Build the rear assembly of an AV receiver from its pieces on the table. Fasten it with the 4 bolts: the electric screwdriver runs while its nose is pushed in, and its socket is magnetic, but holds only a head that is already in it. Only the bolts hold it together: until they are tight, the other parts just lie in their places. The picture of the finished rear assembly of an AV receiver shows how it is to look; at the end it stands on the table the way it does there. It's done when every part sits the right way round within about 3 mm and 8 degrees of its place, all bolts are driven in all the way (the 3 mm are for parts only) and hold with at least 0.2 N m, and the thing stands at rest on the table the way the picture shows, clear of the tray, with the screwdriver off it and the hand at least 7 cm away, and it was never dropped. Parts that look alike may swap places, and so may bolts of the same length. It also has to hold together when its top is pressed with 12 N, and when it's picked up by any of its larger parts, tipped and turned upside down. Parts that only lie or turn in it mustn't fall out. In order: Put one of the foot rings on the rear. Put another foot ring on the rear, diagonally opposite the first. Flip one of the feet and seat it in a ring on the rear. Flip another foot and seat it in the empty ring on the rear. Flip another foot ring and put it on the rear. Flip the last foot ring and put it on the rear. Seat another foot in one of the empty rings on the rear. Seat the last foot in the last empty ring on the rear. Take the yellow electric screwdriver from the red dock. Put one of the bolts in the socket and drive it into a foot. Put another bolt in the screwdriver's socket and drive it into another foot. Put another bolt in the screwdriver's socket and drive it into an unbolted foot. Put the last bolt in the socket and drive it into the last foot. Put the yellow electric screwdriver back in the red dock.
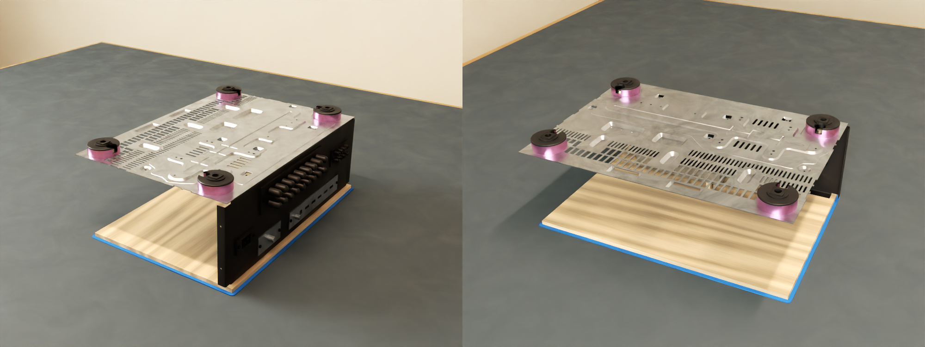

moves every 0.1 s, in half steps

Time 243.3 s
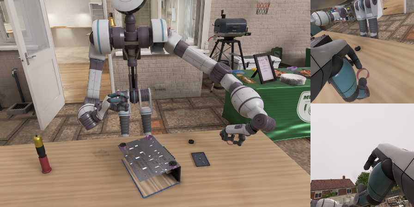C525 R466605486599500513506413451029t524524633i525592635m509554592e381658593 L607676498496597522591513460016t524468634i526418636m509445578e606594571

L443470492517482507500e495500495
L445470492517482507500
L446468493515482507500
L446470497515482507500
L448470497515482509500
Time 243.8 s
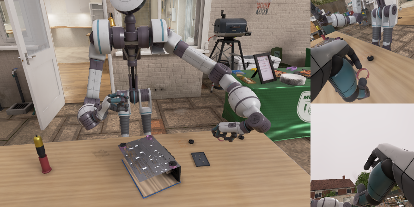C525 R466605486599500513506413451029t524524633i525592635m509554592e381658593 L593668497487593534595522477016t524468634i526418636m509445578e605594571

L448472497515482509500
L448474495515482509500
L448472493515482509500
L448472495515482509500e503504509
L450472497512482510500t499498498
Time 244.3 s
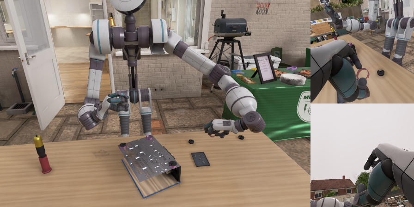C525 R466605486599500513506413451029t524524633i525592635m509554592e381658593 L580662496476587542595529493016t524468634i526418636m509445578e605596572

L452472498512482510500
L452472496512482510500
L450472495512482510500t499497498
L452474496510484510500
L454474496510484510500i501507497
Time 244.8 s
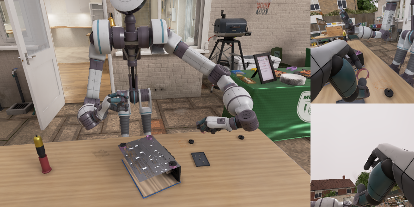C525 R466605486599500513506413451029t524524633i525592635m509554592e381658593 L566654496462580547592537512016t523468634i526418636m509445578e606598576

L454474496510484512500
L452476498510482512500e505504517
L452476496510482512500
L454472496510484512500i501506497
L454476498510484512500
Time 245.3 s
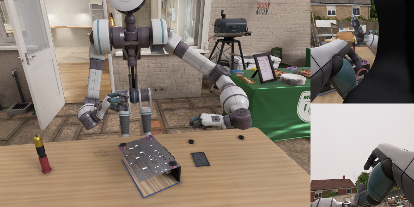C525 R466604486599500513506413451029t524524633i525592635m509554592e381658593 L553647495449571548586543528016t523468634i526418636m509445578e606600580

L456476496508484512500
L456474496508484512500t500497498
L456476496508484512500i501507497
L456476498508484512500
L456478498508484512500t500496498e506504523
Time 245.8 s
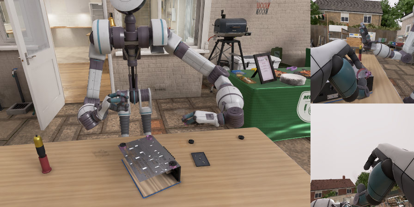C525 R466605486599500513506413451029t524524633i525592635m509554592e381658593 L542640493437563545577547542016t524468634i526418635m509445578e607602585

L456476498506484513500
L458476499506484513500
L458478499506486513500
L458478499506486511500
L456478498506484511500
